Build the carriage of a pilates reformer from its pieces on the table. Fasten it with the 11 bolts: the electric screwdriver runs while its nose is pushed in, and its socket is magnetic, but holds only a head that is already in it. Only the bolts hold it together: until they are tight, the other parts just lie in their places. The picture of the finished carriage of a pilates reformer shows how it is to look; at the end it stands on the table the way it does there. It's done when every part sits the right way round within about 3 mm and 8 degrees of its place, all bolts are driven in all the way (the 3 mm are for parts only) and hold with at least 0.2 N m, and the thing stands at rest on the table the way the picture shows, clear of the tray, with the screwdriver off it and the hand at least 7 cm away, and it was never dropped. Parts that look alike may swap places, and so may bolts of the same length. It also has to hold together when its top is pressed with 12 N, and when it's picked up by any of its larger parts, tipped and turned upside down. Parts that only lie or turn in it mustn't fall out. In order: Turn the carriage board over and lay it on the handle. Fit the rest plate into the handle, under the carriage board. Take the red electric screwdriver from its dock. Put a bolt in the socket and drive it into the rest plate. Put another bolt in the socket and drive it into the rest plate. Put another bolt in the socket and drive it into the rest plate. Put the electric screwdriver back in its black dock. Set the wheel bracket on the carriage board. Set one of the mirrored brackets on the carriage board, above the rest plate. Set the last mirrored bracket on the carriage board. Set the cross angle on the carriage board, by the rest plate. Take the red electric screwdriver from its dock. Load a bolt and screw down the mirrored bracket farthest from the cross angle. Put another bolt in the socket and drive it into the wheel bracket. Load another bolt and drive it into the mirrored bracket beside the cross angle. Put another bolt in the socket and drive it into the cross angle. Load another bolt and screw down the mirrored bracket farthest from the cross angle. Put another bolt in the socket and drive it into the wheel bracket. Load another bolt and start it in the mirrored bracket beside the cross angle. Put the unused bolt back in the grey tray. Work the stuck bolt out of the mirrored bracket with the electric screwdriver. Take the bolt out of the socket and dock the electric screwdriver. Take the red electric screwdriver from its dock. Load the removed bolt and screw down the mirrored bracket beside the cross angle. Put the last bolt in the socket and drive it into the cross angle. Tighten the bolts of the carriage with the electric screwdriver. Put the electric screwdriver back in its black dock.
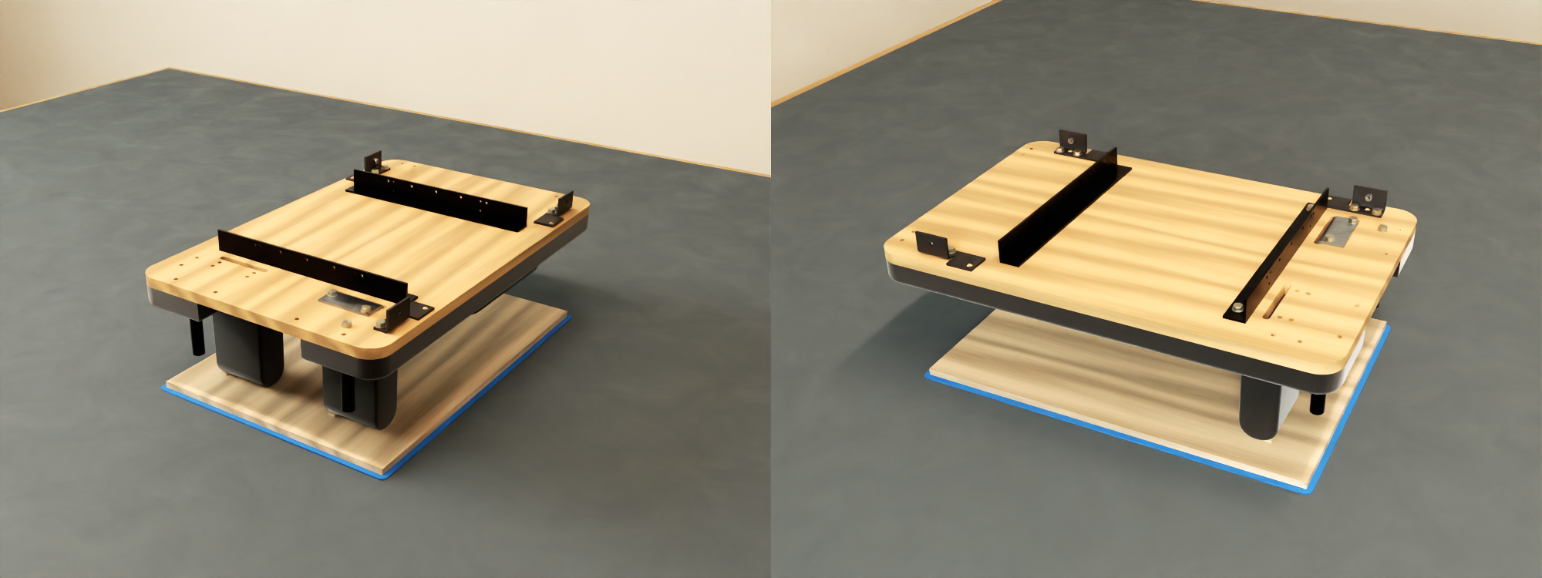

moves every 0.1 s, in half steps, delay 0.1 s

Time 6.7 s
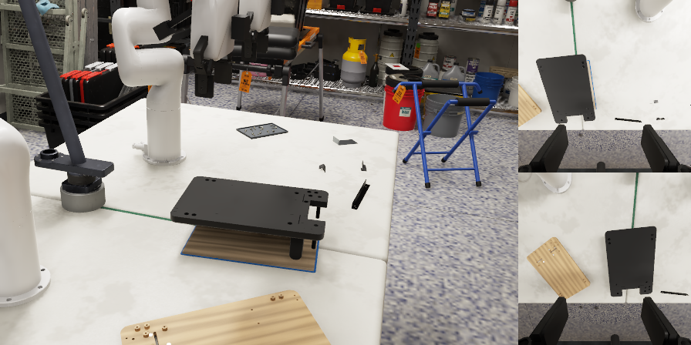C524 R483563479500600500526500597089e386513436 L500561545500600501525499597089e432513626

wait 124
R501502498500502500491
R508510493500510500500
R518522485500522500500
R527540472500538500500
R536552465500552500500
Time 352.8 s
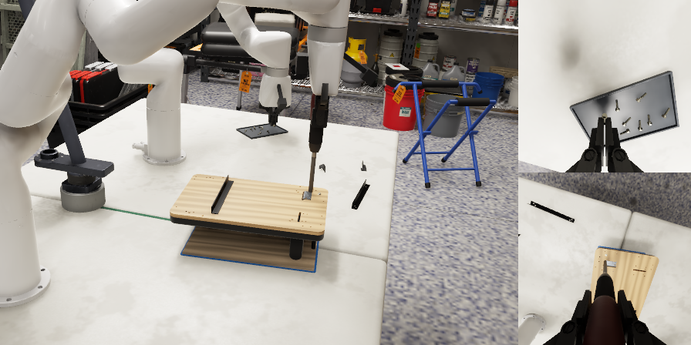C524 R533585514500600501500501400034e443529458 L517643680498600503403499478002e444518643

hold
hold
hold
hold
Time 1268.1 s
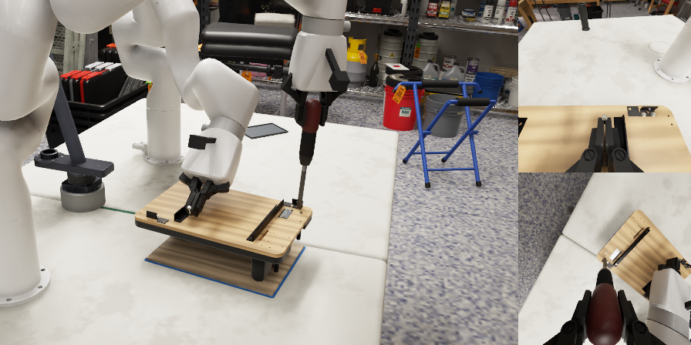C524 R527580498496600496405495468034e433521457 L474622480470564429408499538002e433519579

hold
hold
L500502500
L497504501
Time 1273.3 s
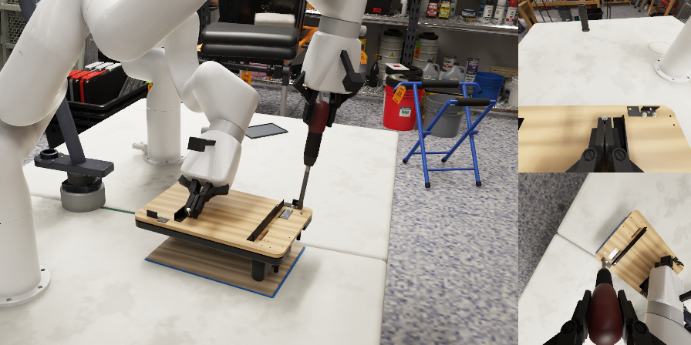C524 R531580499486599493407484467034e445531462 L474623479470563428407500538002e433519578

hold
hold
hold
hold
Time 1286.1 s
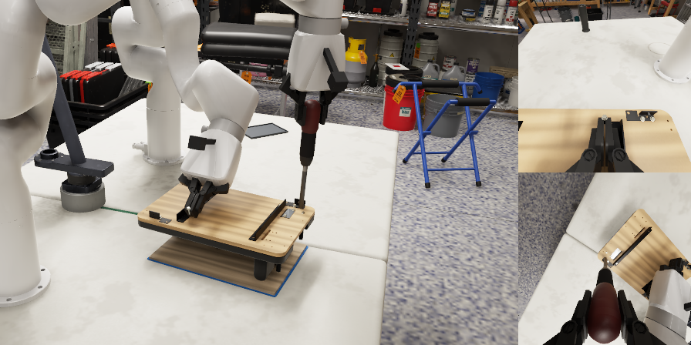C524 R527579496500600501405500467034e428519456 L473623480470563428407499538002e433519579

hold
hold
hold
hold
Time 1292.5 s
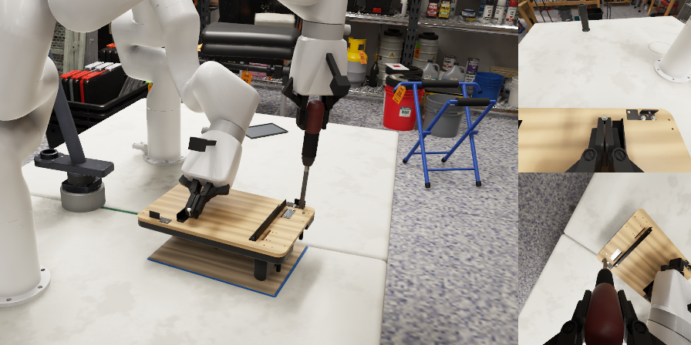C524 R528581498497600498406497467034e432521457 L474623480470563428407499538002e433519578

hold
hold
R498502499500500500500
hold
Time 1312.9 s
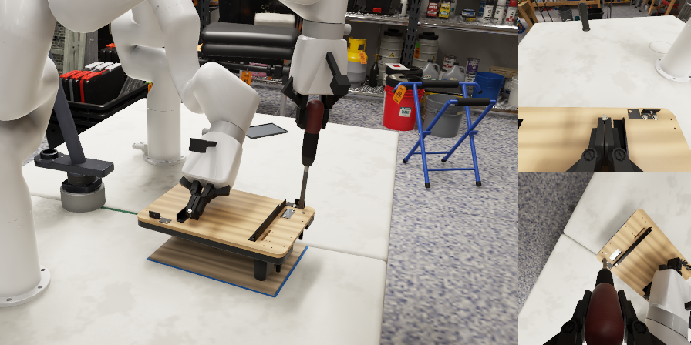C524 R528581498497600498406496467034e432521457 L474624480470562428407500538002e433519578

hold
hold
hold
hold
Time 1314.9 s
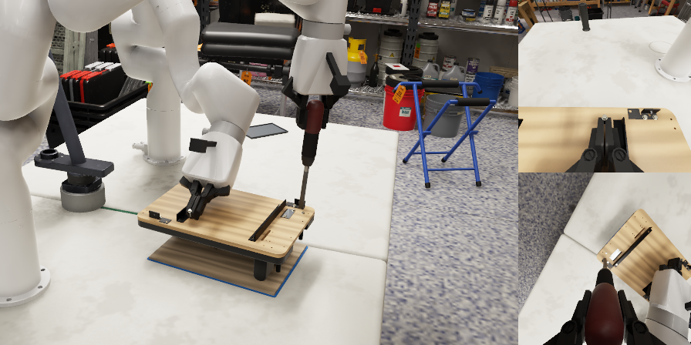C524 R528581498497600498406496466034e432521457 L474624480470563428407500538002e433519578

R501502503502486504500
R499502502503476502500
R499502502505466503500
R497502501505460503500
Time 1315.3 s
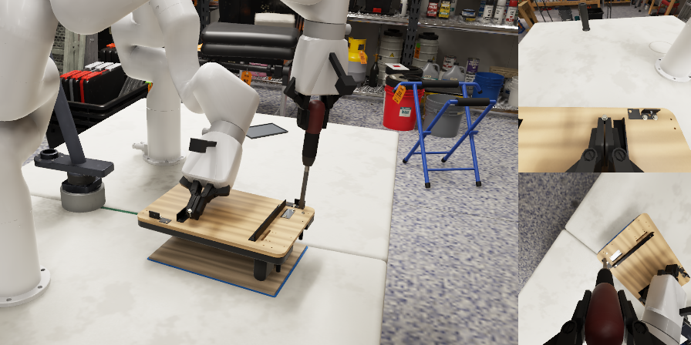C524 R528581497496600498413496452034e433522457 L474624480470563428407500538002e433519578

R499502502505456503500
R497504501505456503500
R497502501505458503500
R497502501503458502500
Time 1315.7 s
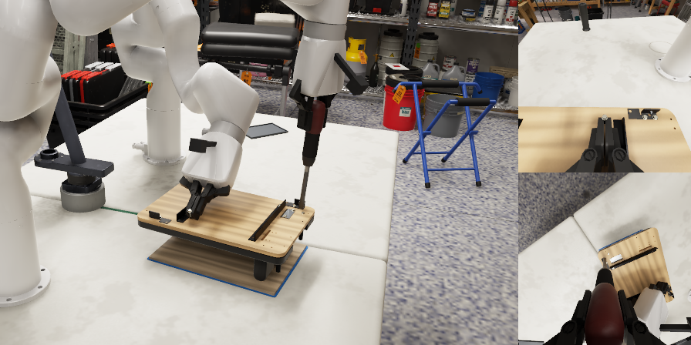C524 R528581497496600498432496427034e433522456 L474624480470562428407500538002e433519578

R497502501503458502500
R498502499505456503500
R498502499505456503500
R499502502503458502500
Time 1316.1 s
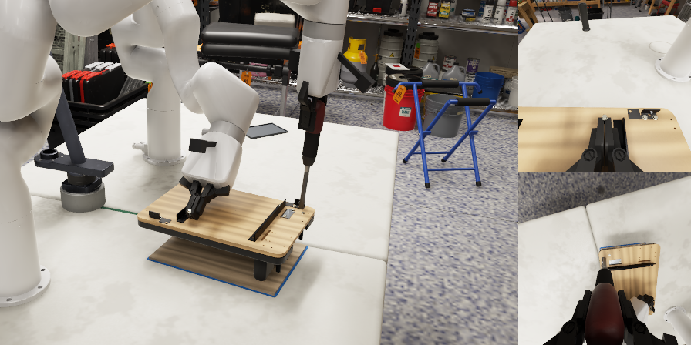C524 R527581497495600498458496409033e433522455 L474624480470562428407500538002e433519578

R499500502505458503500
R500502500505458503500
R498502499505456503500
R498502499503458502500
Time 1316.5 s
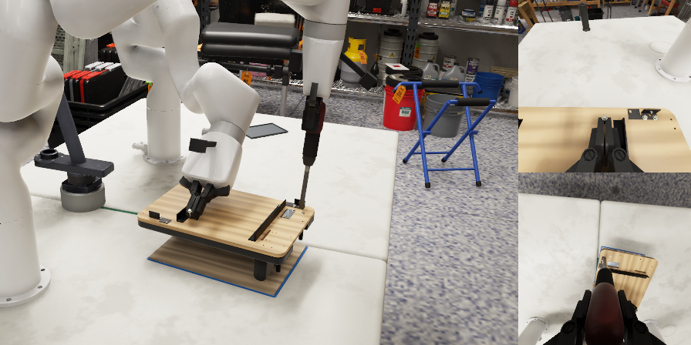C524 R527581496495600498489497401034e434522455 L474624480470562428407500538002e433519578

R499502497505458503500
R499502497505456503500
R500502500503458502500e505504487
R500504500503460502500
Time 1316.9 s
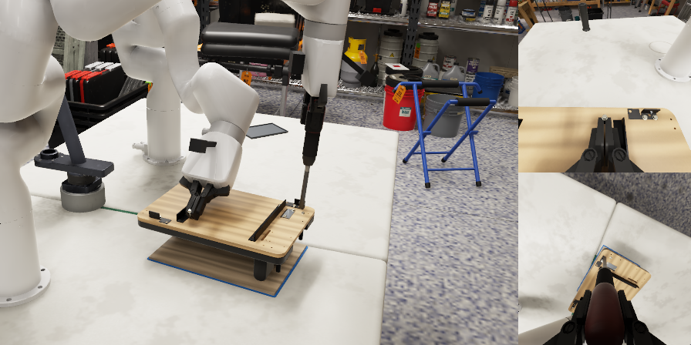C524 R528581496494600497524499403034e434522453 L474624480470562428407500538002e433519578

R501502498503466502500
R499500497503474502500
R500502500503486502500
hold
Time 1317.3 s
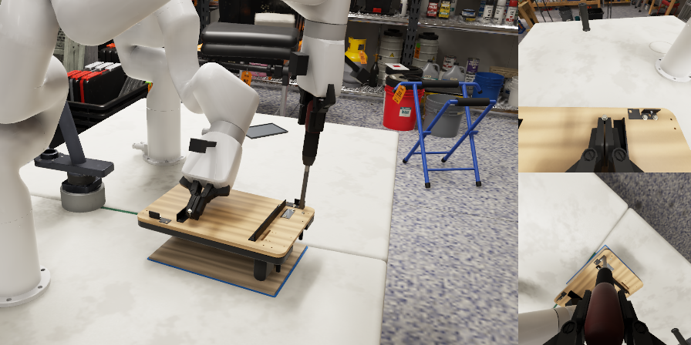C524 R528581495494600497539500408034e435523452 L474624480470562428407500538002e433519578

hold
hold
hold
hold
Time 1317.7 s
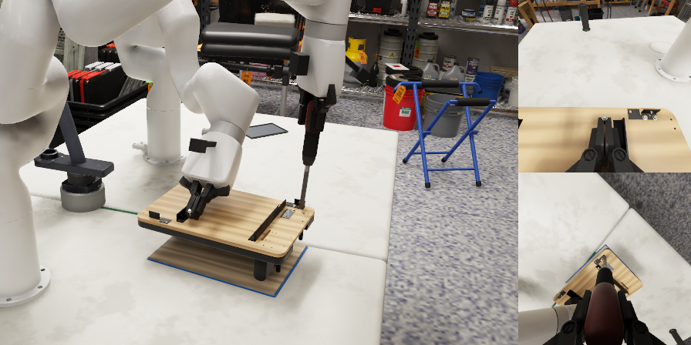C524 R528581495494600497540500408034e436523452 L474624480470562428407500538002e433519578

hold
R500502500503500499500
hold
hold
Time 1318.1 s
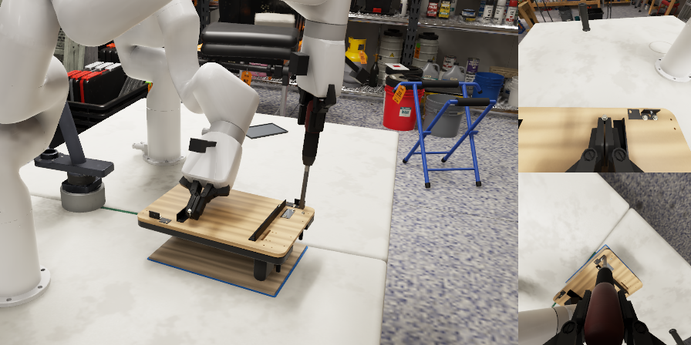C524 R528581495494600497540500408034e435523452 L474624480471562428407500538002e433519578

hold
R502502501
hold
hold
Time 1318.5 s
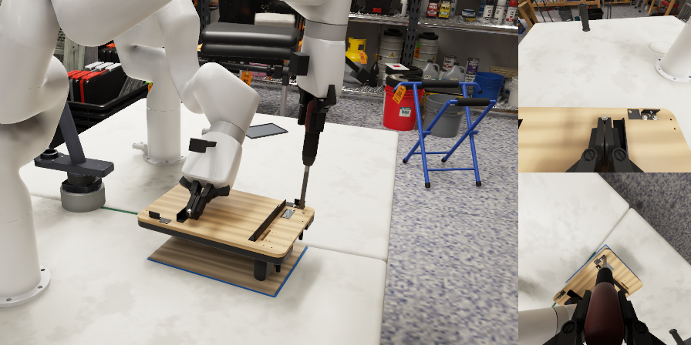C524 R528581495493600497540500408034e436523452 L474624480470562428407500538002e433519578

hold
hold
hold
hold
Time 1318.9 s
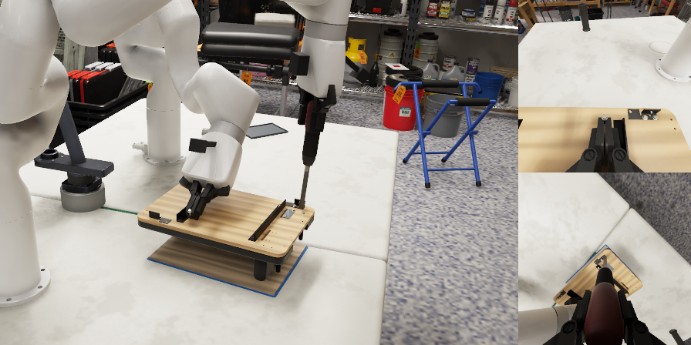C524 R528581495494600497540500408034e435523452 L474624480470562428407500538002e433519578

hold
hold
hold
hold
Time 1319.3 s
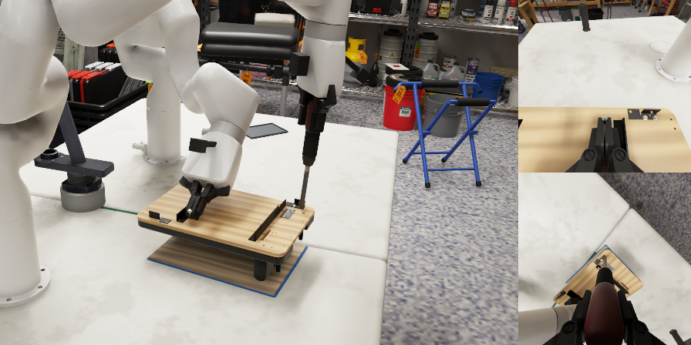C524 R528581495494600497539500408034e435523452 L474624480470562428407500538002e433519578

hold
hold
hold
hold
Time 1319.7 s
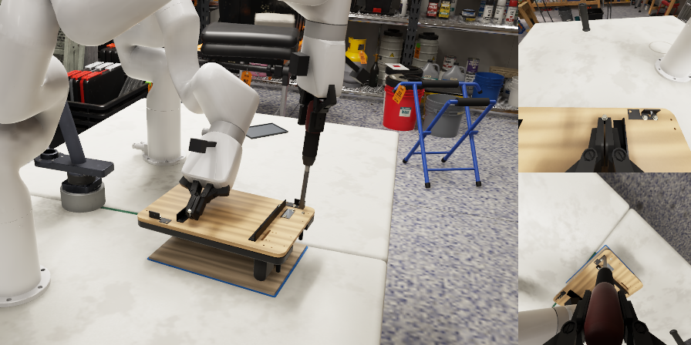C524 R528581495494600498539500408034e435523452 L474624480470562428407500538002e433519578

hold
hold
hold
hold
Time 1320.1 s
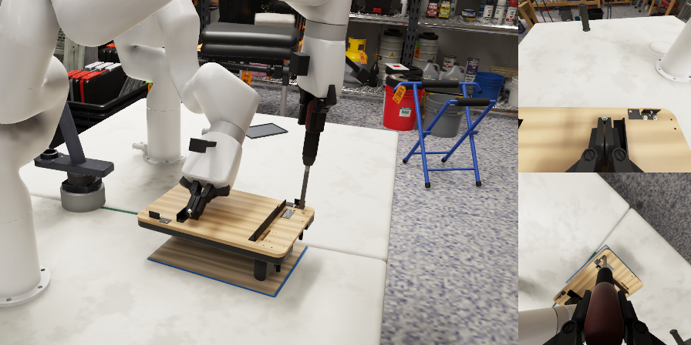C524 R528581495494600497539500408034e436523452 L474624480470562428407500538002e433519578

hold
hold
hold
hold
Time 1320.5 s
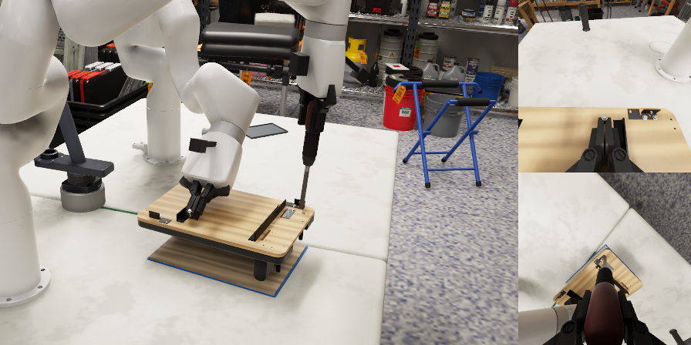C524 R528581495494600497539500408034e435523452 L474624480470562428407500538002e433519578

hold
hold
hold
hold
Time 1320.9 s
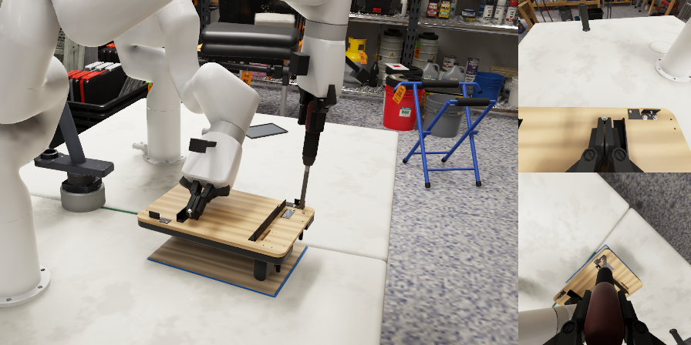C524 R528581495494600497539500408034e435523452 L474624480470563428407500538002e433519578

hold
hold
hold
hold
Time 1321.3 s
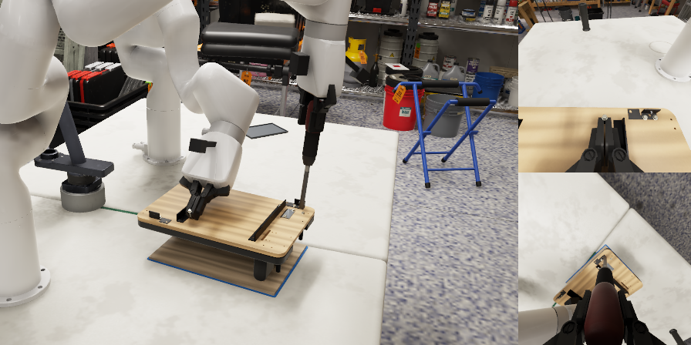C524 R528581495494600497539500408034e435523452 L474624480470563428407500538002e433519578

hold
hold
hold
hold
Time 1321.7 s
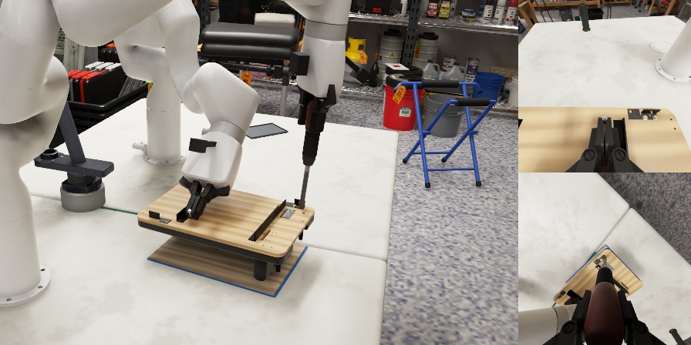C524 R528581495494600497539500408034e435523452 L474624480470562428407500538002e433519578

hold
hold
hold
hold
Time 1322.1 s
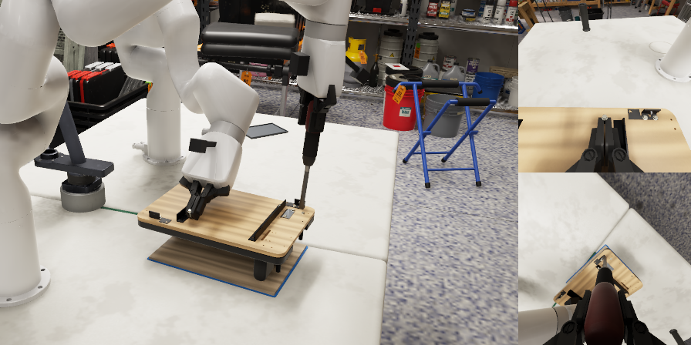C524 R528581495494600497539500408034e435523452 L474624480471562428407500538002e433519578

hold
hold
hold
hold
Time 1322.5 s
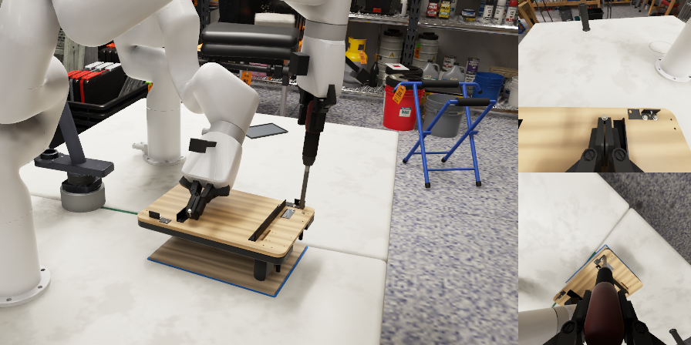C524 R528581495494600497539500408033e435523452 L474624480470562428407500538002e433519578

R500504500
R499502502
hold
hold
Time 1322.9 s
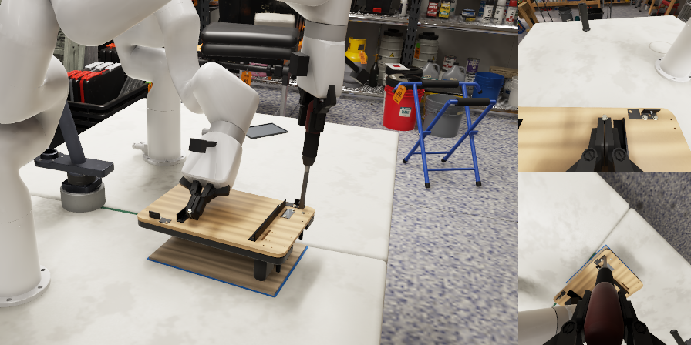C524 R528581495494600498539500408033e435523452 L474624480470562428407500538002e433519578

hold
R502502501
hold
hold
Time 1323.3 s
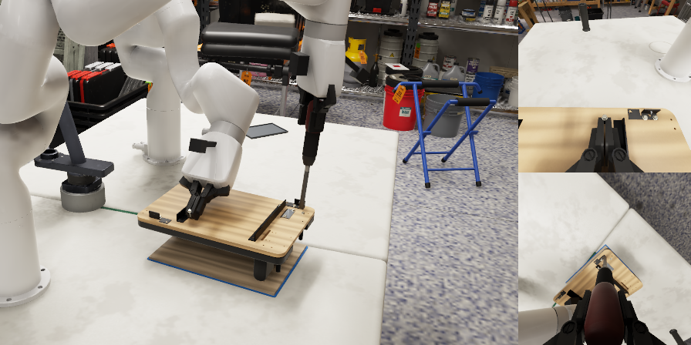C524 R528581495494600497539500408034e436523452 L474624480470562428407500538002e433519578

hold
hold
hold
L498502499
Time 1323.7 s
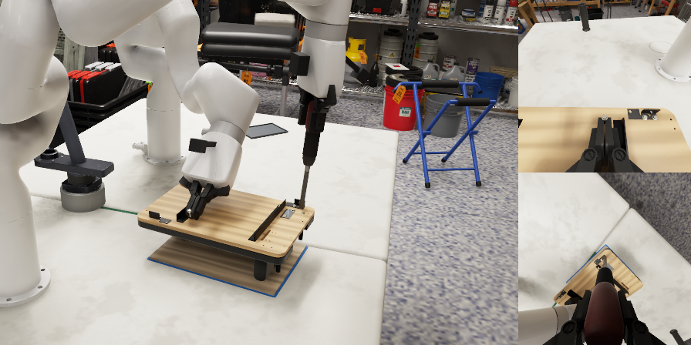C524 R528581495494600497539500408034e435523452 L474624480470562428407500538002e433519578

hold
hold
hold
R505502503502500501500 L497504501
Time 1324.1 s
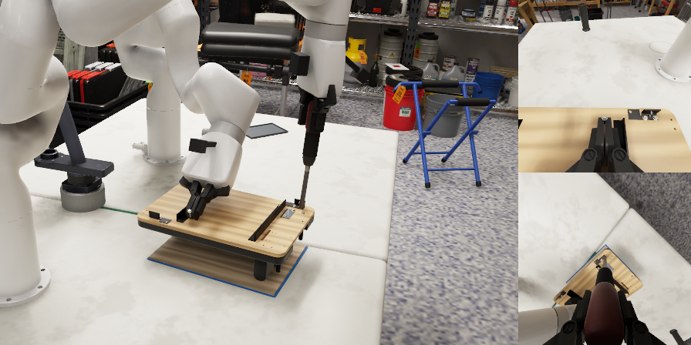C524 R528581495494600497539500408034e435523452 L474624480470562428407500538002e433519578

R511502504
R513502505502500501500 L497506501
R515500506
R515502506 L497508501
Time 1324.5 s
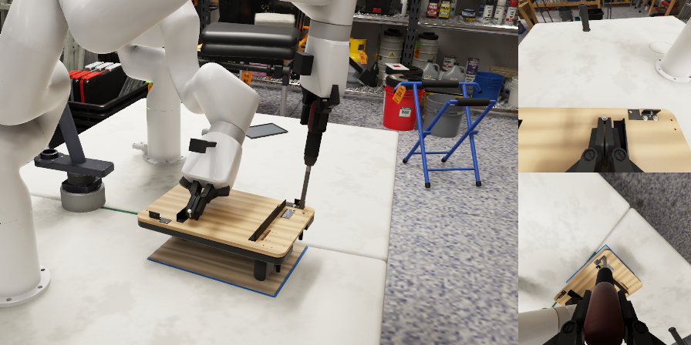C524 R530581496491600497539500408034e439526453 L474624479470562427407500538002e433519577

R512502507
R510502506
hold
hold
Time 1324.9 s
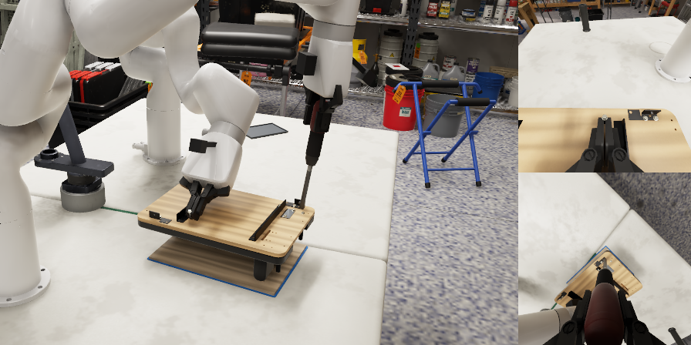C524 R531581496491600497539501408034e441527454 L474624479470562427407500538002e433519577

L497510501
hold
R505502503504500498500
R505500503
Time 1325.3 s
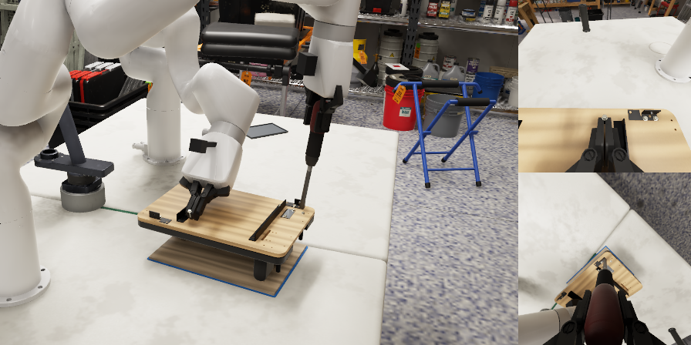C524 R531581497491600496540500408034e440526454 L474624479470562427407500538002e433519577

hold
hold
hold
hold
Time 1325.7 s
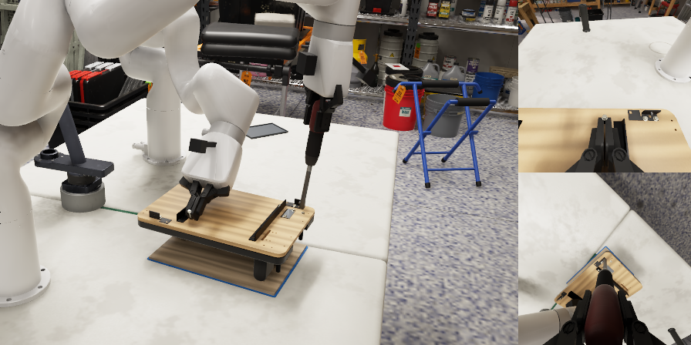C524 R531581497491600497539500408034e441527454 L474624479470562427407500538002e433520577

hold
hold
hold
hold
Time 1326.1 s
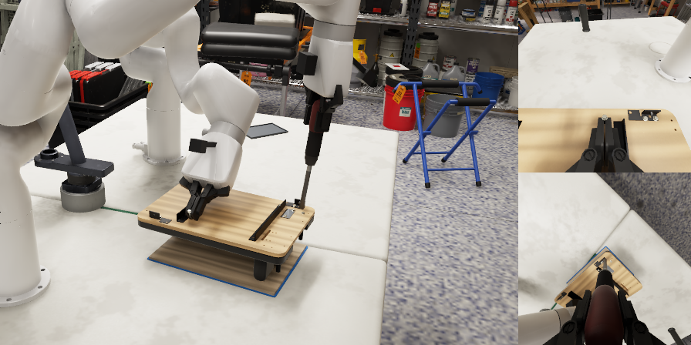C524 R531581497491600497539500408033e441527454 L474624479470562427407500538002e433520577

hold
hold
hold
hold
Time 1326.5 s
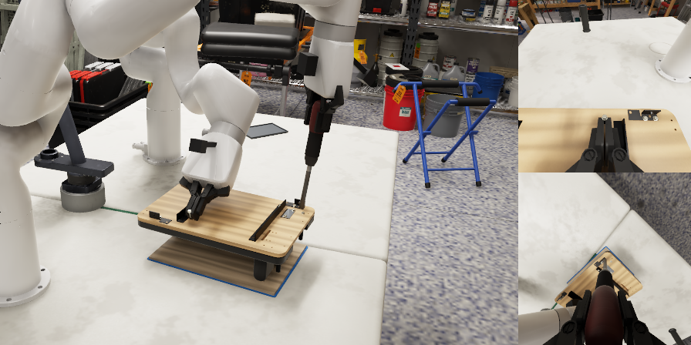C524 R531581497491600497539501408033e441527454 L474624479470562427407500538002e433520577

hold
hold
R507504504
R511502504503500499500 L496512502
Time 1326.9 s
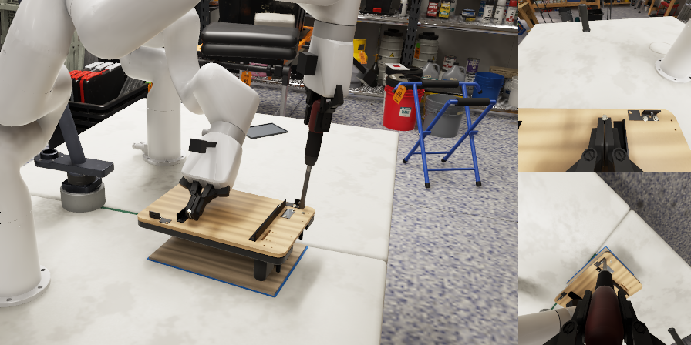C524 R531581497491600496540500408034e441527454 L474624479470562427407500538002e433520577

R513502505
R515502506 L496514502
R516504504504500498500
R518502505
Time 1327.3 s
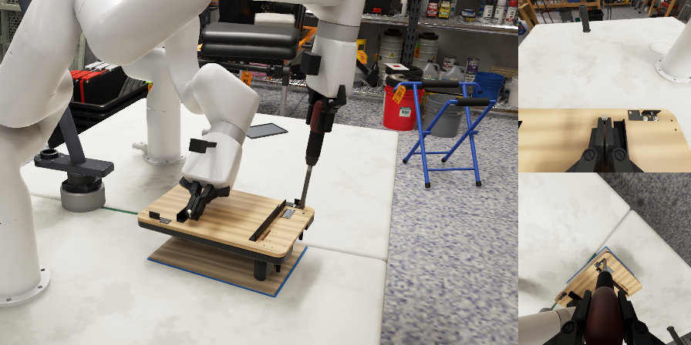C524 R532582497489599496540501408033e444529455 L474624479470562427407500538002e433520577

hold
L496516502
hold
R510504503
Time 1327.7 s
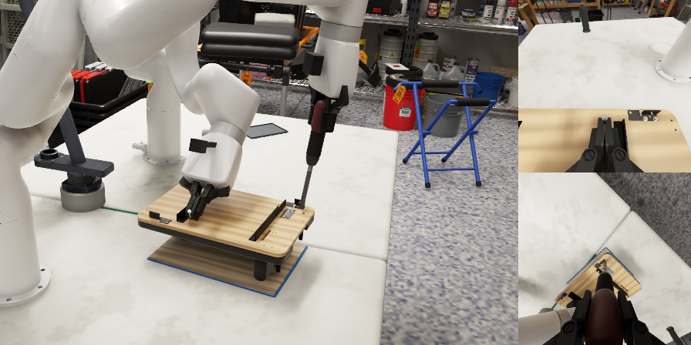C524 R533582498490599496540501408034e444530455 L474624479470562427407500538002e433520577

hold
R508502502
R508500502
hold
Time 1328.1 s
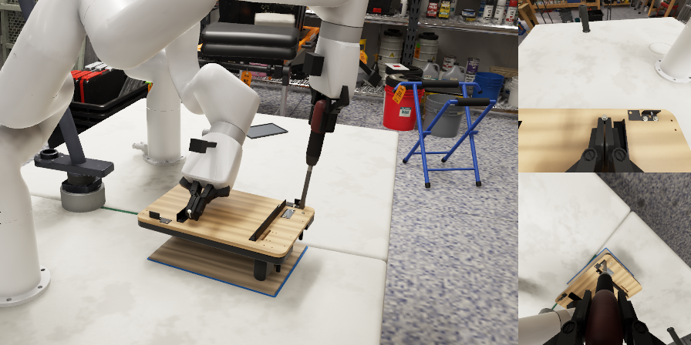C524 R533582498490599496540501408034e445530455 L474624479470562427407500538002e433520577

hold
hold
R507502504
R505500503
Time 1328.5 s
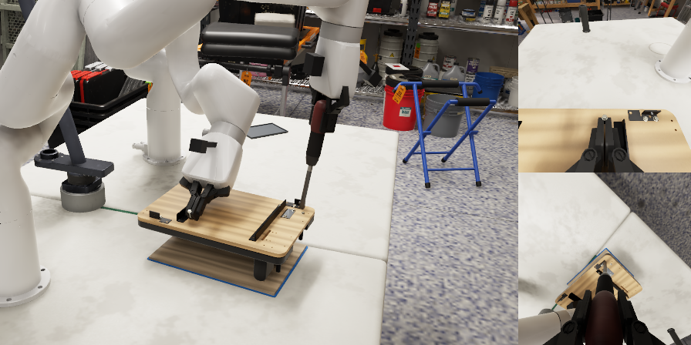C524 R533582498490599497540501408034e445530455 L474624479470561427407500538002e433520577

hold
hold
hold
hold
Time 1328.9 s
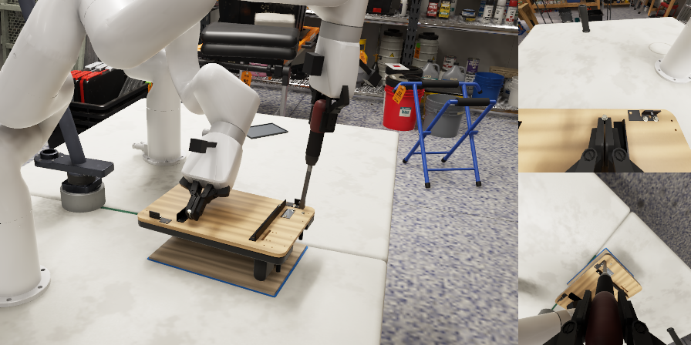C524 R533582498490599496540501408033e445530456 L474624479470562427407500538002e433520577

hold
hold
hold
hold
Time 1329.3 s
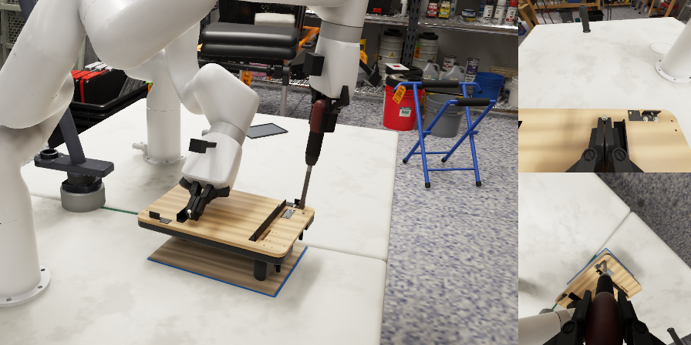C524 R533582498490599496540501408034e445530455 L474624479470561427407500538002e433520577

hold
hold
hold
hold
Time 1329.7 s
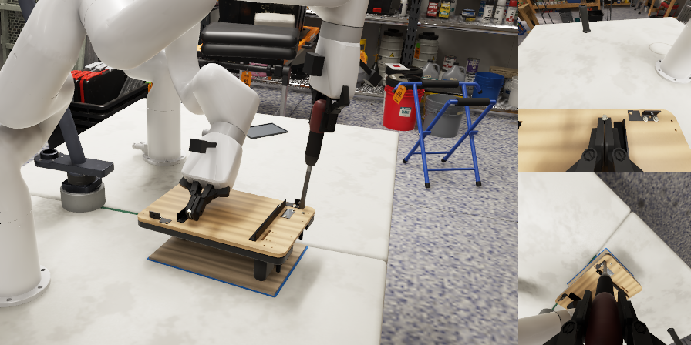C524 R534582498490599497540501408034e445530455 L474624479470561427407500538002e433520577

hold
hold
hold
hold
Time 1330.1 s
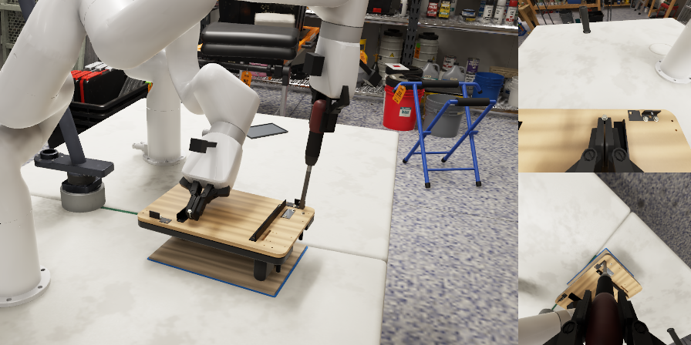C524 R534582498490599497540501408034e445530455 L474624479470561427407500538002e433520577

hold
hold
hold
R505500503
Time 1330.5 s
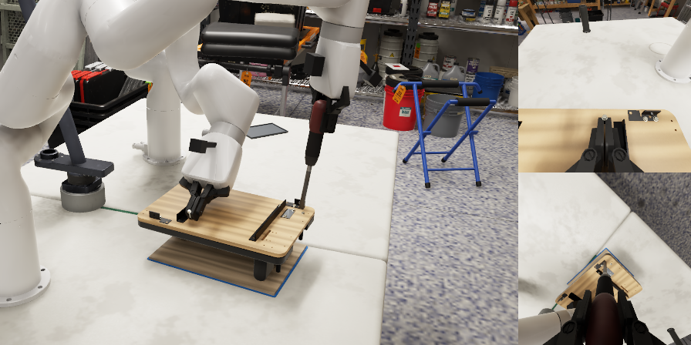C524 R534582498490599496540501408033e445530456 L474624479470561427407500538002e433520577

hold
hold
hold
hold
